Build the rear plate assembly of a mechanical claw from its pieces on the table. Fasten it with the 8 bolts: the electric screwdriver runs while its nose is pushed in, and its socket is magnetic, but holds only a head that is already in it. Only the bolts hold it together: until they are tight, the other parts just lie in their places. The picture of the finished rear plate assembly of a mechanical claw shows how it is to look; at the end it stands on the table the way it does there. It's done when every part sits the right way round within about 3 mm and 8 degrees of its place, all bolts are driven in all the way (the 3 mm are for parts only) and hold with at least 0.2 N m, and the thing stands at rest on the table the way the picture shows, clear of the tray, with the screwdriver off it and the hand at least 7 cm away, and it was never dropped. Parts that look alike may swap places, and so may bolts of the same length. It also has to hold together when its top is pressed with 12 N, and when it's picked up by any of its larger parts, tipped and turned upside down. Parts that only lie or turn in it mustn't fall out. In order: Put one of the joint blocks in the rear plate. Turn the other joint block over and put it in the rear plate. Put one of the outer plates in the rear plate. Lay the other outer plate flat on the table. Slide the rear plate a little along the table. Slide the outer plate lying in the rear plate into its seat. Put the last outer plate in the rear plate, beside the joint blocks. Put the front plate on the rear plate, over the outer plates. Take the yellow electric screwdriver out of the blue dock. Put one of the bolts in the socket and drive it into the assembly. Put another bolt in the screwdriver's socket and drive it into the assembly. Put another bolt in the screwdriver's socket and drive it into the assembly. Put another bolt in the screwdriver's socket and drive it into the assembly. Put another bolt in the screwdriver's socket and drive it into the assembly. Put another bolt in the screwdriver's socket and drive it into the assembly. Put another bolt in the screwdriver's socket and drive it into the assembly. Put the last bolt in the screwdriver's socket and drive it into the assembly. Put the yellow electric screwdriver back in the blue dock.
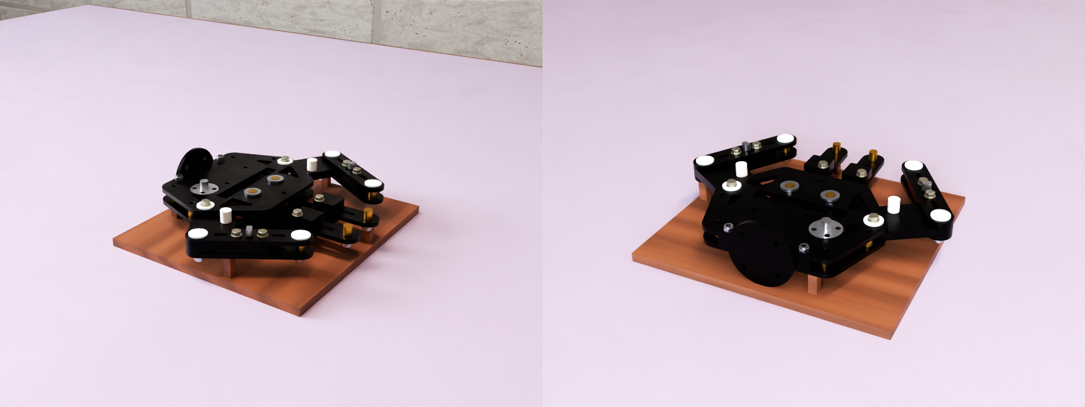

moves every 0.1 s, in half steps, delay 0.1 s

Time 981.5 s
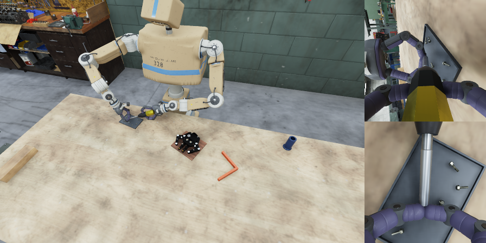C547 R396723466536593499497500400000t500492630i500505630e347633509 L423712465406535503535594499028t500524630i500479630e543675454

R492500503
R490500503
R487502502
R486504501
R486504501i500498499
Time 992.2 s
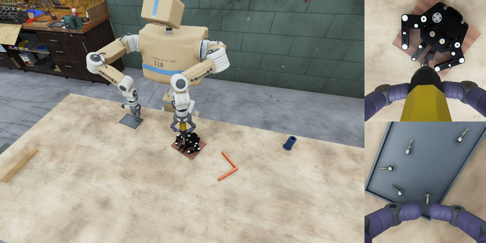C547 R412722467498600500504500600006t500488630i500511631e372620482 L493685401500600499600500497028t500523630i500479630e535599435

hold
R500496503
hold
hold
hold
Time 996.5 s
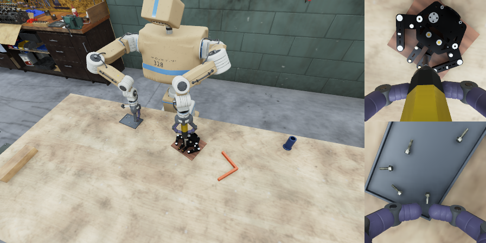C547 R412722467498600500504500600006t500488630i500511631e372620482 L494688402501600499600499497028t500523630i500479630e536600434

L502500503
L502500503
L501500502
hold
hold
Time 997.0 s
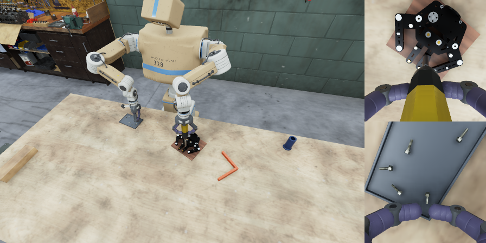C547 R412722467498600500504500600006t500488630i500511631e372620482 L494688402501600499600499497028t500523630i500479630e536600434

hold
hold
hold
hold
hold
hold
hold
hold
hold
hold
Li500524486
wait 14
L501496504
L501494504
L501492502
L501490502
L500492503
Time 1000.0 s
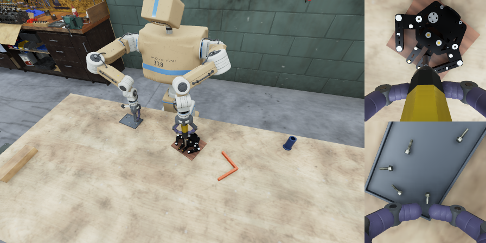C547 R412722467498600500504500600006t500488630i500511631e372620482 L494688401501600499600499497028t500523630i500479630e536600434

hold
L500496503
L500498503
hold
L502498503
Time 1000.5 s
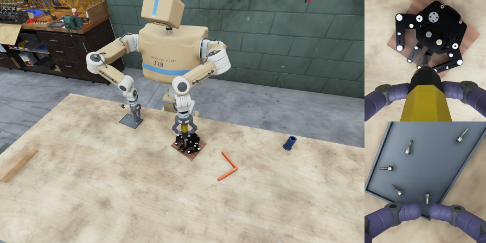C547 R412722467498600500504500600006t500488630i500511631e372620482 L494688402501600499600499497028t500523630i500479630e536600434

L502498503
hold
hold
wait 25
L501496504
hold
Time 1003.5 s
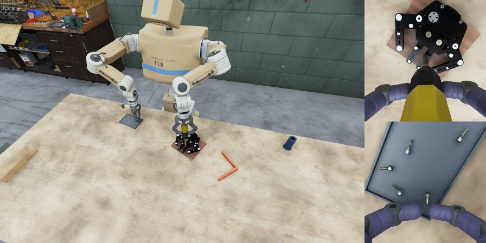C547 R412722467498600500504500600006t500488630i500511631e372620482 L494689402501600499600499497028t500523630i500479630e536601434

L501498504
hold
L501496504
L501496504
hold
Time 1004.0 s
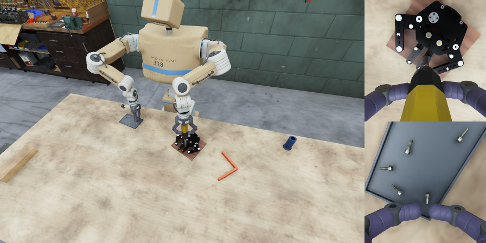C547 R412722467498600500504500600006t500488630i500511631e372620482 L494689402501600499600499497028t500523630i500479630e536601434

L502498506
hold
L502498503
L501498502
L501500502
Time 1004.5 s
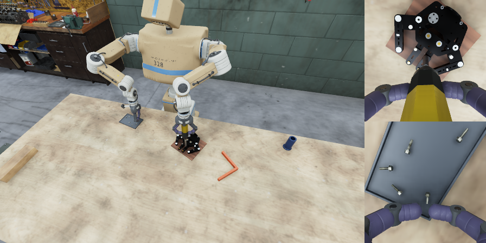C547 R412722467498600500504500600006t500488630i500511631e372620482 L494690402501600499600499497028t500523630i500479630e536601434

hold
L501496504
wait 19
Lt500484492
hold
hold
Li500524485
hold
hold
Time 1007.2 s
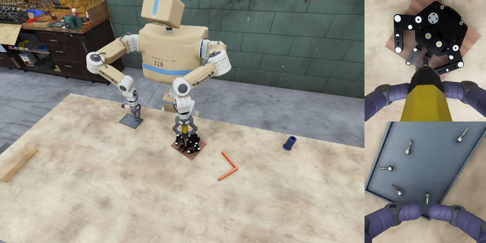C547 R412722467498600500504500600006t500488630i500511631e372620482 L494690402501600499600499497028t500523630i500479630e536601434

hold
L500500503
hold
L502502503
L502502503
hold
L500502503
hold
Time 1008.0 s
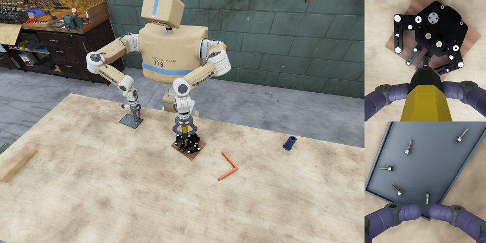C547 R412722467498600500504500600006t500488630i500511631e372620482 L494690402501600499600499497028t500523630i500479630e536602434

hold
hold
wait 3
Le504530492
hold
L504502502
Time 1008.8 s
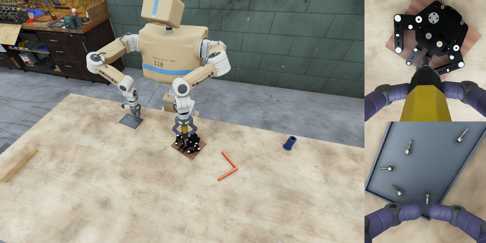C547 R411722467498600500504500600006t500488630i500511631e372620482 L494691402501600499600499497028t500523630i500479630e537605433

hold
hold
hold
hold
hold
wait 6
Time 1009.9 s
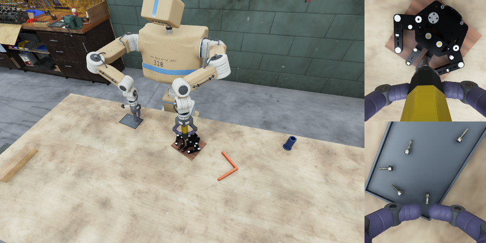C547 R412722467498600500504500600006t500488630i500511631e372620482 L494691402501600499600499497028t500523630i500479630e537605433

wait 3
Lt500487494i500520489
Lt500490496i500515492
L501502504t500493497i500511494
Lt500495498i500509496
L501502502t500496499i500507497
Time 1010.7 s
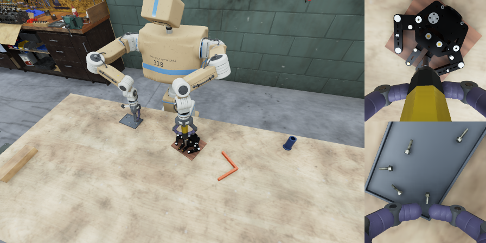C547 R412722467498600500504500600006t500488630i500511631e372620482 L494691402501600499600499497028t500523629i500479629e537605433

Lt500497499i500506498
Lt500497500i500505499
L502502503t500498500i500505499
Li500504499
hold
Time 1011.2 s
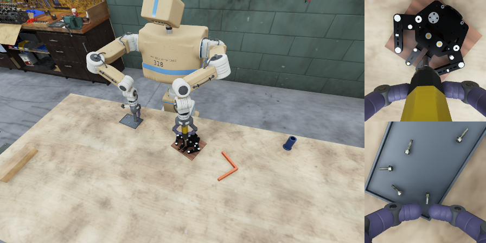C547 R412722467498600500504500600006t500488630i500511631e372620482 L494691402501600499600499497029t500524630i500478630e537605433

L501502504
hold
Lt500498500i500503499
L501502502
hold
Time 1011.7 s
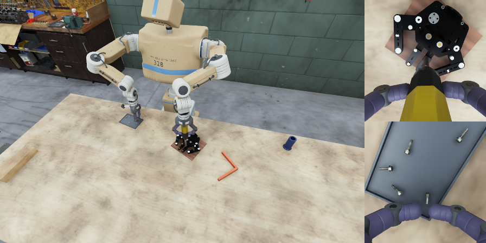C547 R412722467498600500504500600006t500488630i500511631e372620482 L494691402501600499600499497030t500524630i500478629e537605433

hold
hold
Le500540493
hold
hold
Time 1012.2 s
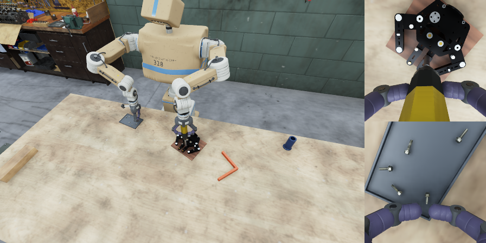C547 R411722467498600500504500600006t500488630i500511631e372620482 L494691402501600499600499497030t500524630i500478630e537608432

hold
Lt500495499i500508498
L502502503t500490496i500515493
Lt500485493i500523488
Lt500484493i500524487
L502502503
hold
Lt500484492
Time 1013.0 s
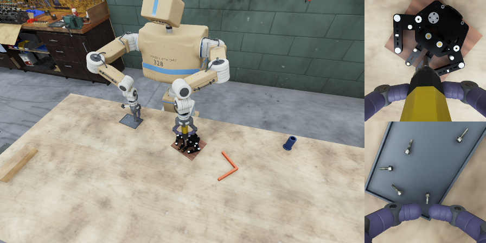C547 R412722467498600500504500600006t500488630i500511631e372620482 L494691402501600499600499497028t500523630i500479629e538610432

hold
L500504503
hold
L502502503
hold
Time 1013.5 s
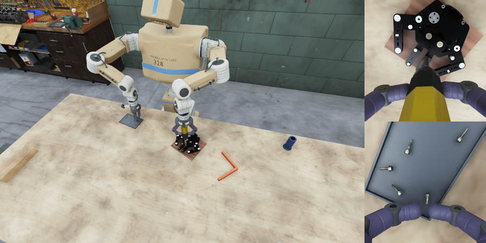C547 R411722467498600500504500600006t500488630i500511631e372620482 L494692402501600499600499497028t500523629i500478629e537610432

L502502503
hold
hold
hold
L502504503
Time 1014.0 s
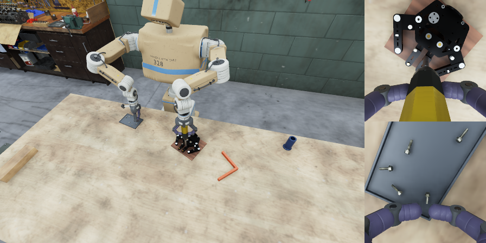C547 R412722467498600500504500600006t500488630i500511631e372620482 L494692402501600499600499497028t500523629i500478629e537610432

hold
hold
hold
hold
hold
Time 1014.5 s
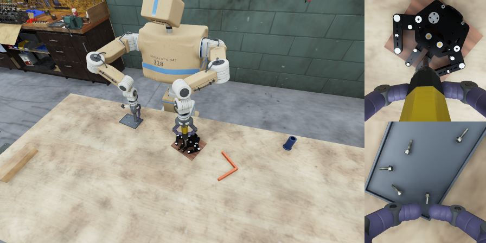C547 R411722467498600500504500600006t500488630i500511631e372620482 L494692402501600499600499497028t500523629i500478629e538611432

hold
Le494514499
hold
hold
hold
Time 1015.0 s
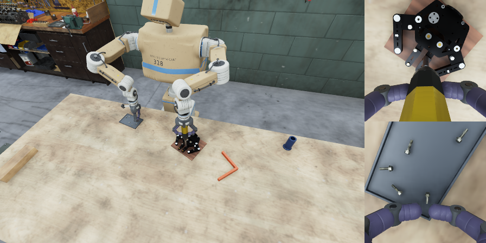C547 R412722467498600500504500600006t500488630i500511631e372619482 L494692402501600499600499497028t500523629i500478629e538612431

hold
hold
hold
hold
L501504504
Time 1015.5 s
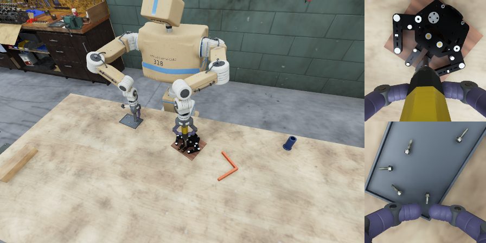C547 R412722467498600500504500600006t500488630i500511631e372620482 L494692402501600499600499497028t500523629i500478629e538612431

hold
hold
hold
hold
hold
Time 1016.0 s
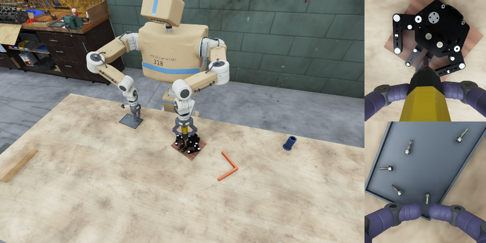C547 R411722467498600500504500600006t500488630i500511631e372620482 L494692402501600499600499497028t500523629i500478629e538612431

hold
hold
hold
hold
hold
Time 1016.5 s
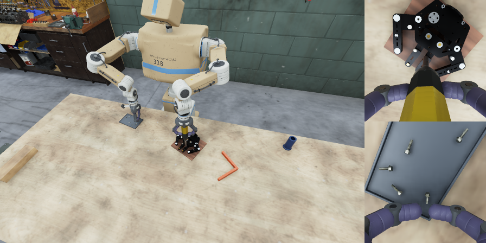C547 R412722467498600500504500600006t500488630i500511631e372620482 L494692402501600499600499497028t500523629i500478629e538612431

hold
hold
hold
hold
hold
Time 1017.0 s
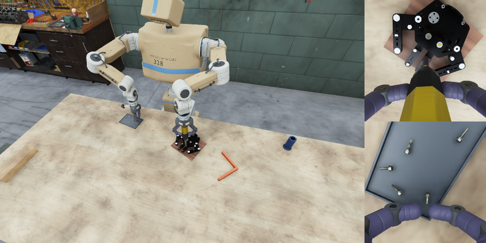C547 R412722467498600500504500600006t500488630i500511631e372620482 L494692402501600499600499497028t500523630i500478629e538612431

hold
L500504503
hold
L501502504
hold
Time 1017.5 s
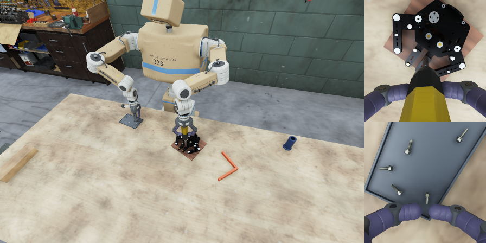C547 R412722467498600500504500600006t500488630i500511631e372620482 L494693402501600499600499497028t500523629i500478629e537612431

hold
hold
hold
hold
hold
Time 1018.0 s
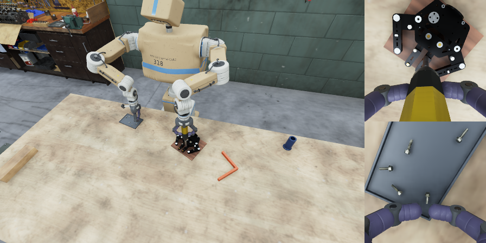C547 R412722467498600500504500600006t500488630i500511631e372620482 L494693402501600499600499497028t500523629i500478629e537612431

hold
hold
hold
hold
hold
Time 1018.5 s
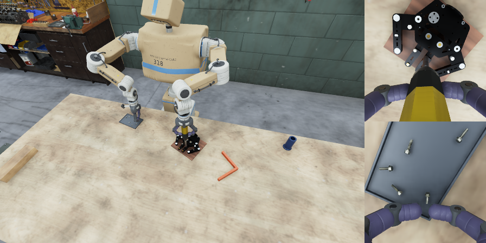C547 R412722467498600500504500600006t500488630i500511631e372620482 L494693402501600499600499497028t500523629i500478629e537612431

hold
hold
hold
Li500524488
hold
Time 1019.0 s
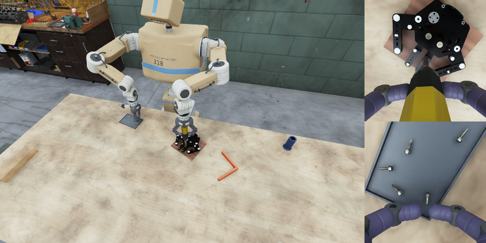C547 R412722467498600500504500600006t500488630i500511631e372620482 L494693402501600499600499497028t500523629i500478629e537612431

hold
hold
hold
L502504503
hold
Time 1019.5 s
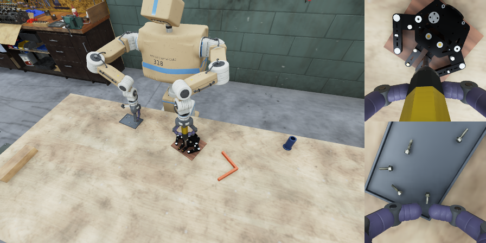C547 R412722467498600500504500600006t500488630i500511631e372620482 L494693402501600499600499497028t500523629i500478629e538612431

hold
hold
hold
hold
hold
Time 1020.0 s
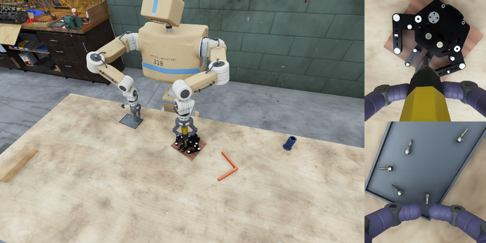C547 R411722467498600500504500600006t500488630i500511631e372620482 L494693402501600499600499497028t500523629i500478629e538612431

hold
hold
hold
L501500504
L501496504
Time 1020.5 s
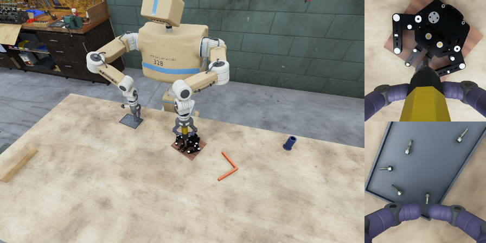C547 R411722467498600500504500600006t500488630i500511631e372620482 L494693402501600499600499497028t500523629i500478629e538612431

L504492502502500503500e503492500
L508492501500500507500
L518496501499500516500e552494499
L528498501502500526500t500484491i500524487e584498502
L535500504502500533500
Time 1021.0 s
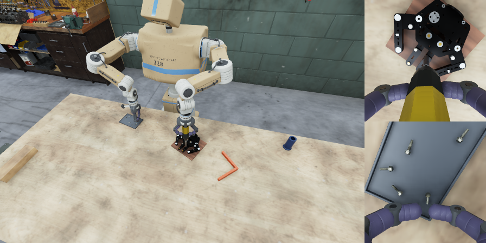C547 R411722467498600500504500600006t500488630i500511631e372620482 L496692402493600499600507497028t500523630i500479630e548610432

L538502504501500534500
L534500502500500530500
L528502501500500527500
L521500502501500522500
L514496502501500514500
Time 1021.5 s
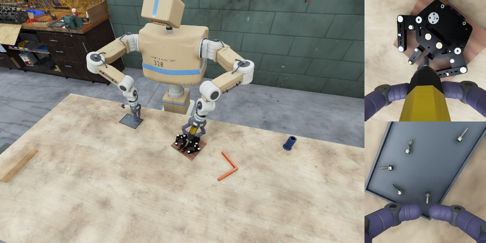C547 R412722467498600500504500600006t500488630i500511631e372620482 L503693402468595500595532497028t500523630i500479630e568616435

L508492501500500507500
L504486502
L501482502i500524486
L501478502
L502482503
